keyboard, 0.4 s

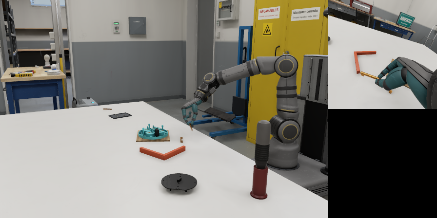R 109 357 1229, 2 90 -44, -100 1 -1, 0, tips 13 32 104, 14 47 104, 6 37 54. Base. Camera 448, 0 23 97, 100 1 0

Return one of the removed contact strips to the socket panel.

> index 1 -1 -1
